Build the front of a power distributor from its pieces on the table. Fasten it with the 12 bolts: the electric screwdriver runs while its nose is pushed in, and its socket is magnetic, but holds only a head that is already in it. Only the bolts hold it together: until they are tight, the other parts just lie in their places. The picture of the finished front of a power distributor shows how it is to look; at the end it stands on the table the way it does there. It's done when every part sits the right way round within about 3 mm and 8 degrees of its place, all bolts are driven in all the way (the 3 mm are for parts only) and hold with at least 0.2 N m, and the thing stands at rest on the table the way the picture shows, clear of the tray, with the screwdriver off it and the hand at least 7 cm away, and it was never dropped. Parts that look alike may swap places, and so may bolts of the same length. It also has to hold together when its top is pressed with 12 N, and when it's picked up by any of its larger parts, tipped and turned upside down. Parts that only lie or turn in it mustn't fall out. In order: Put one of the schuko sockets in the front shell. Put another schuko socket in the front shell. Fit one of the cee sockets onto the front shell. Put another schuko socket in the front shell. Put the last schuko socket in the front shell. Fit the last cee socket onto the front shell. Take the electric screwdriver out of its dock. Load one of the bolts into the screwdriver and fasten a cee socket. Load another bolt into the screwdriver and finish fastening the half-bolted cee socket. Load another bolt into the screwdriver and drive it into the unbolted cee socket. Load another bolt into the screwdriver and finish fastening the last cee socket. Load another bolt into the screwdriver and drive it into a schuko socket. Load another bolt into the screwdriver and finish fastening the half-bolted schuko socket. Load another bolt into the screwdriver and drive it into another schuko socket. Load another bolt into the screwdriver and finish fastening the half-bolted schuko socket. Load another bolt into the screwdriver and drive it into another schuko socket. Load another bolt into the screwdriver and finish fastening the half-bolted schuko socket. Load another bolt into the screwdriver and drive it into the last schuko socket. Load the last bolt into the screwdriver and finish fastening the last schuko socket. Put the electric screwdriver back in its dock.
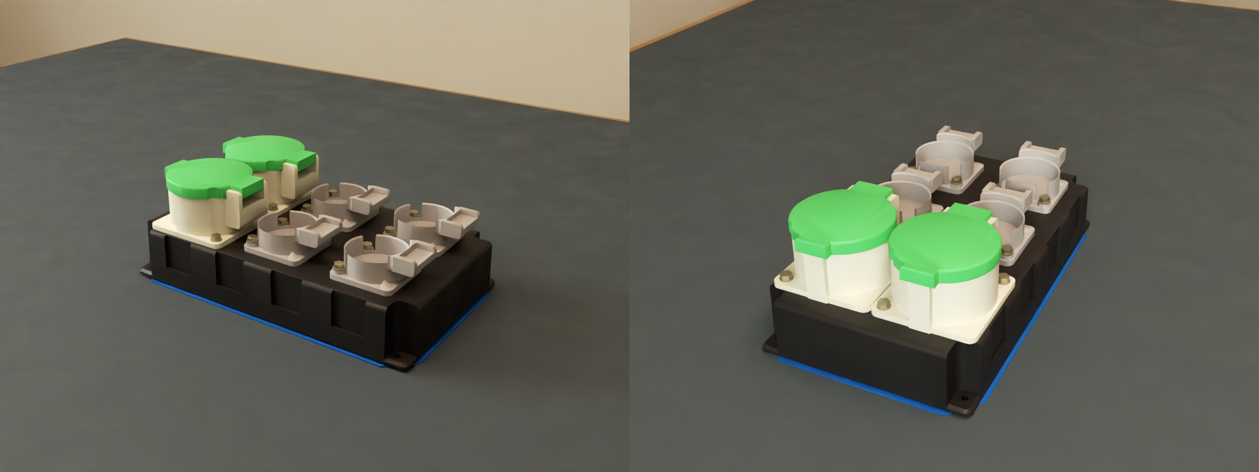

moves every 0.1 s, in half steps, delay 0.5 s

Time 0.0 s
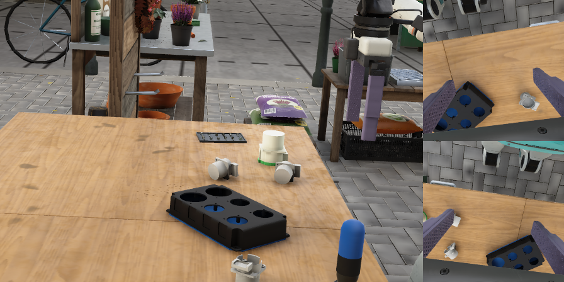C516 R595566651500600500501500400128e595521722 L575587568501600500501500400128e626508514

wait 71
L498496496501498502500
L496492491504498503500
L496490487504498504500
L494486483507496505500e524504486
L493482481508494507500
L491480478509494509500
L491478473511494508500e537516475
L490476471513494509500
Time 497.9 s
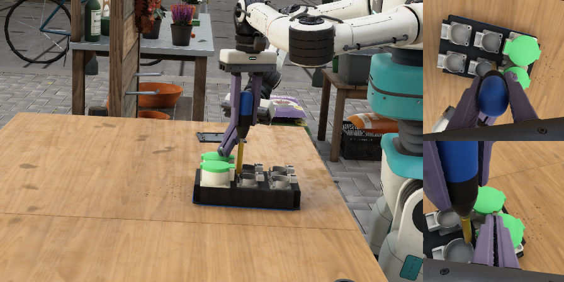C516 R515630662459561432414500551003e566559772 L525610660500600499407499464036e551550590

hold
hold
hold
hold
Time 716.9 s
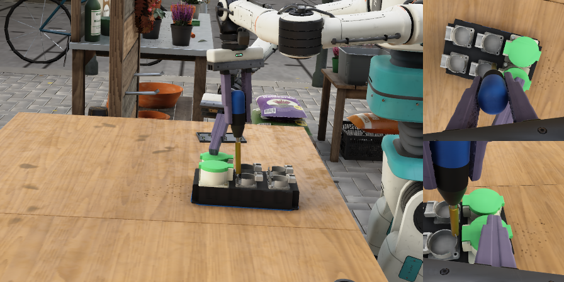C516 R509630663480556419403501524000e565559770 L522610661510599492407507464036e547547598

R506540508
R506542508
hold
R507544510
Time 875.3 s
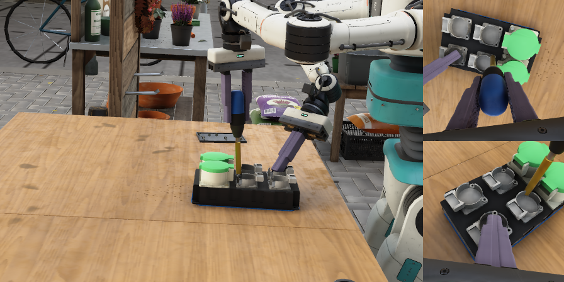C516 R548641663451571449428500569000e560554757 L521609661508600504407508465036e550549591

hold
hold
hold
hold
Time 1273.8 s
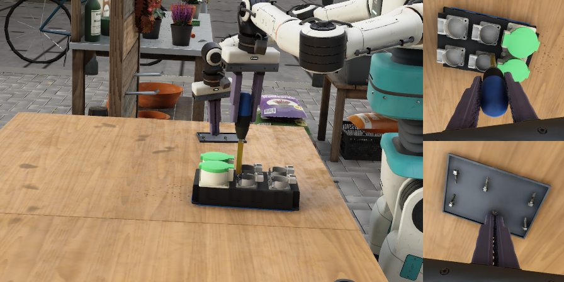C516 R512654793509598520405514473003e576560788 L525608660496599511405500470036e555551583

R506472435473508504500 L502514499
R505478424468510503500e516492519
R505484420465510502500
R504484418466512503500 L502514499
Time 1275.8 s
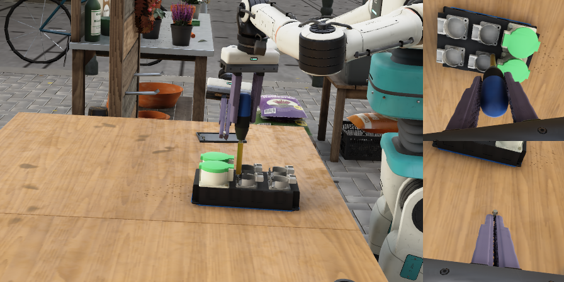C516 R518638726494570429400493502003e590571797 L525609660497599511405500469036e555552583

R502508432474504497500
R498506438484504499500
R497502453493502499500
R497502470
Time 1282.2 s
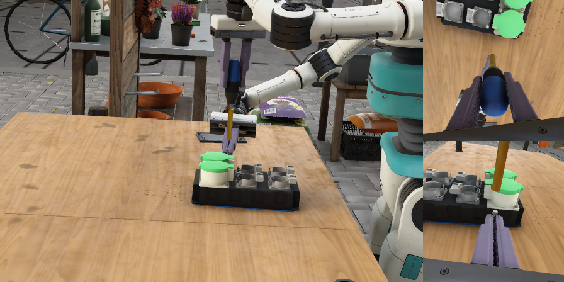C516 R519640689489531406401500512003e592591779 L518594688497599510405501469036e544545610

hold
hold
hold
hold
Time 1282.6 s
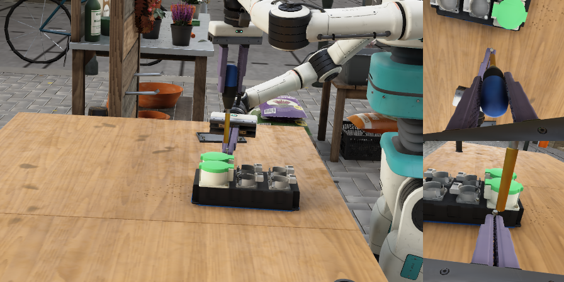C516 R519640689489531406401500512003e592591779 L517598692497599511405500469036e543546615

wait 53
L503502492500492500500
L505508484500478500500
L507510483500470500500
L505508491499468498500
L501508497499468498500
L500506500500466500500
L500504500500496500500
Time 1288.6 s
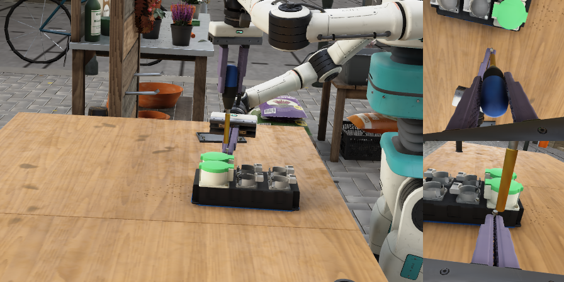C516 R519640689489531406401500512003e592591779 L517598691496599511406500467036e543546614

R500498500 L500500500500544500500
L500498500500574500500
L500498500502582499500
L502498499500582500500e499490498
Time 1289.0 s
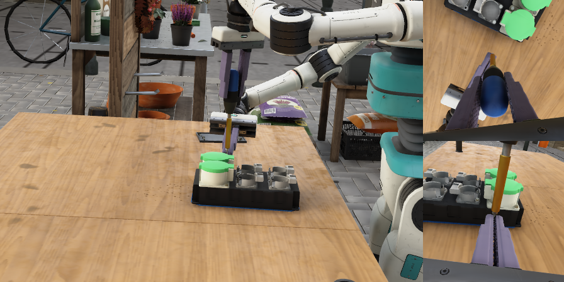C516 R519640689489531406401500512003e592591779 L518600689495599509416501446036e544548612

L502498499501582502500
L503498501500584500500
L504500503500582500500
L501500502500540500500
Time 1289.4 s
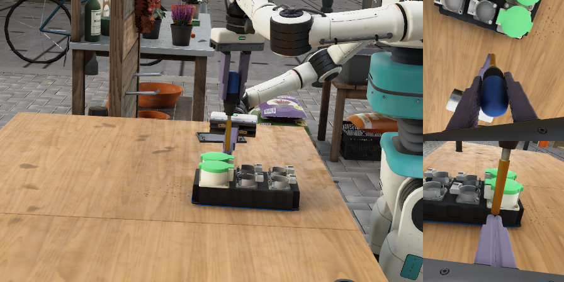C516 R519640690489531406401500512000e592591779 L518601689497599510406501466036e544548612

L498498501500472500500
L499498498502430499500
L501498497503418501500e503502483
L502500499500416500500
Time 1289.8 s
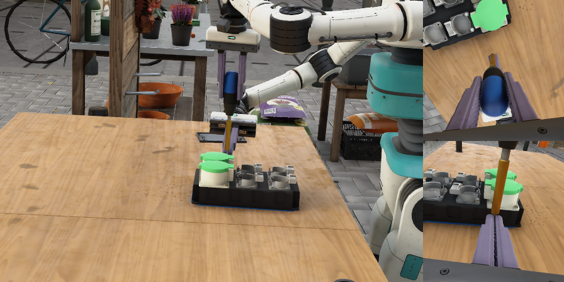C516 R519640689489531406401500512000e592591779 L518601689503599511404500528036e544547613

L500498500499416498500
L501500502500418500500
L501498502500418500500
L500498500502416499500e498498505
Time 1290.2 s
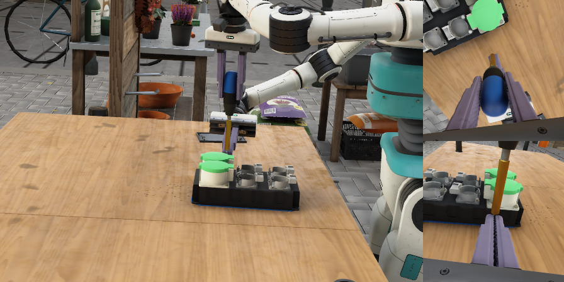C516 R519640690489531406401500512001e592591779 L518601689503599511402500521036e544547613

L500500500502418499500
L500500500502460499500
L502500499502528499500
L502502499502566499500
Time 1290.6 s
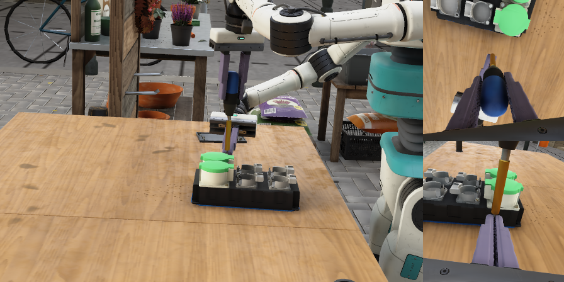C516 R519640689489531406401500512002e592591779 L518601689496599510409500460036e544548612

L503502501500570500500
R500498500498500501500 L501504502500566500500
L501504502500564500500
L500502500500548500500
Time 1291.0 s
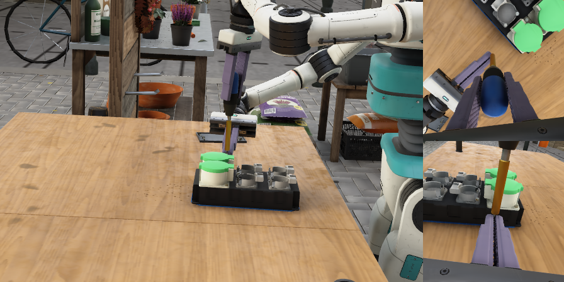C516 R519640690489531406401500512003e592592779 L518601689491599507439500421036e544548613

hold
hold
hold
L500500500502500499500
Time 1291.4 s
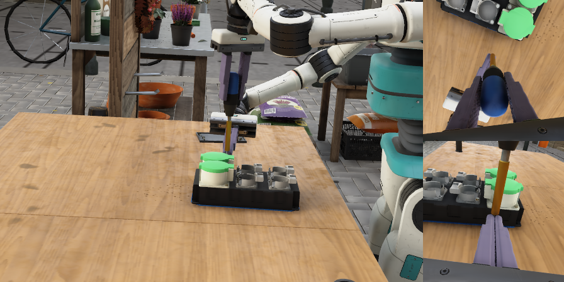C516 R519640690488531406401500512001e592592779 L518602689496599510409500459036e544548611

hold
hold
hold
hold
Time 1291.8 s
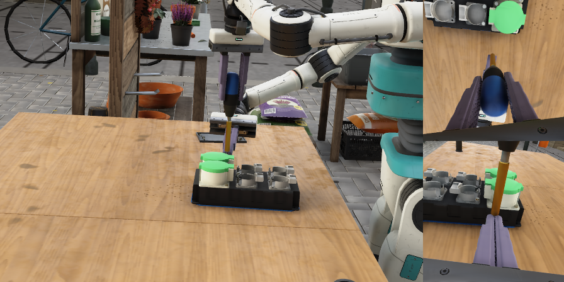C516 R519640689488531406401500512000e592592779 L518602689498599511402500479036e544548612

hold
hold
hold
hold
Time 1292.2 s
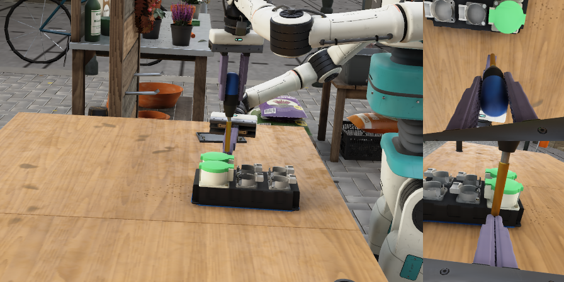C516 R519640690489531406401500512000e592592779 L518602689498599511402500480036e544548611

hold
hold
hold
hold
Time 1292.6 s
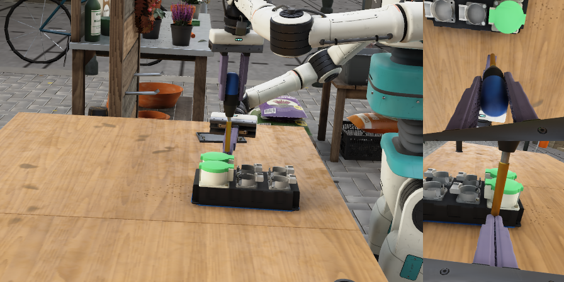C516 R519640690489531406401500512000e592592779 L518602689498599511402500479036e544548611

hold
hold
hold
hold
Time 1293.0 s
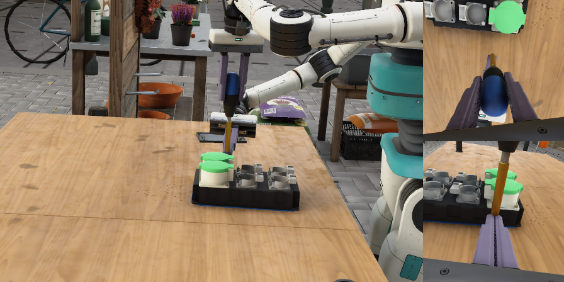C516 R519640690489531406401500512001e592592779 L518602689498599511402500479036e544548611

hold
hold
hold
hold
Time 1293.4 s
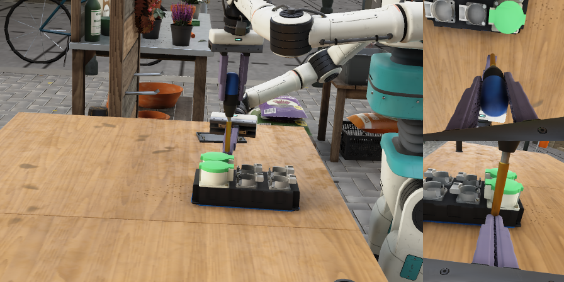C516 R519640689489531406401500512001e592592779 L518602689498599511402500479036e544548611

hold
hold
R500500500500500500515
R500500500500500500509
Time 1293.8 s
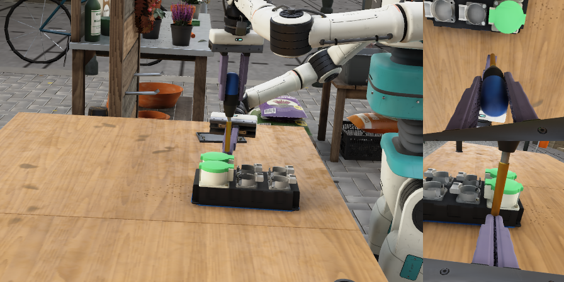C516 R519640690489531406401500512002e592592779 L518602689498599511402500479036e544548611

hold
hold
hold
L500498500
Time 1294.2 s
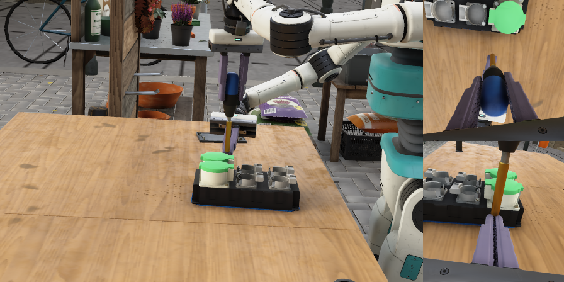C516 R519640689489531406401500512002e592592779 L518602689498599511402501479036e544548611

hold
R501500506 L502494499
R503498514e501490511 L504488498
R504496531507500501500 L513480489496498497500
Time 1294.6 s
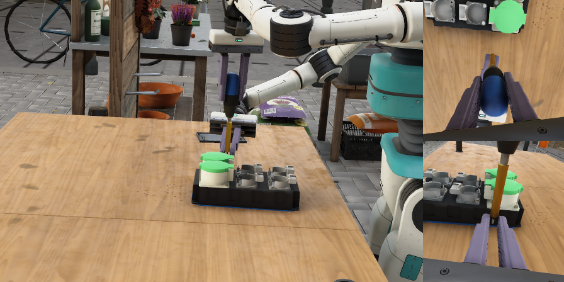C516 R519640689489531406401500512011e592592779 L518602689498599511402501479036e544549611

R506492548513498500500 L523472484493496495500
R509492563521496498500 L542472472489494492500
R510490573529494499505 L558474460488492490500e502480481
R511494577533492499500 L565482455488490488500e503470474
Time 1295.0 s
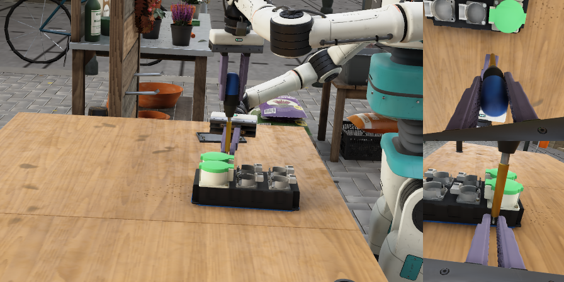C516 R519640690489531406401500512011e592592779 L518602689498599512402500479036e544549611

R512496579535492498500 L565492455485490487500e504472476
R510500580535492498497 L554510464488492488500
R510502580533492499500 L539524476491496491500
R512502579532492497500 L522530485496498496500
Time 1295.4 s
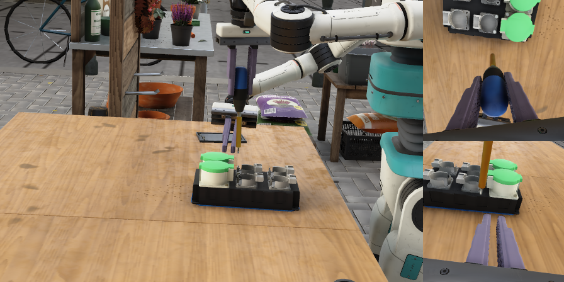C516 R520638702490542410401499510011e593586787 L525597684502600506403504476036e544546610

R511504581534492497500 L506530495497498499500
R509506582535490498500 L502522499
R509508582535490498500 L501512502
R512508583534490497500e495464512 L500504500
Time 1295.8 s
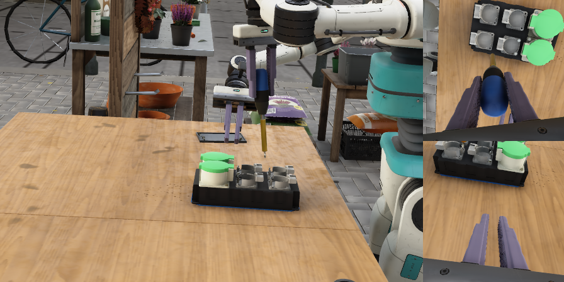C516 R523638719495564423400498504016e593574797 L538597676510599497405509469036e545542605

R512510583534490497500 L500500500
R510514584534490497500
R510514584534490497500
R510514584533492495500
